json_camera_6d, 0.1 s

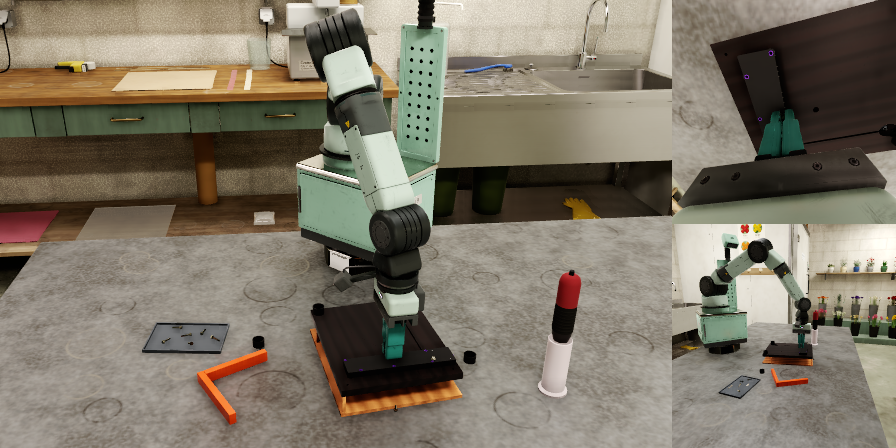R 96 212 1103, -2 91 40, -21 -40 89, 5. Camera 712, 0 -92 -40
{"arm": {"position": [0.096, 0.212, 1.103], "rotation": [-0.978, 0.070, -0.195, -0.207, -0.398, 0.894], "gripper": 0.005}}

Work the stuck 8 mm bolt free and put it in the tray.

{"arm": {"position": [0.096, 0.213, 1.103], "rotation": [-0.978, 0.067, -0.196, -0.206, -0.399, 0.894], "gripper": 0.000}}
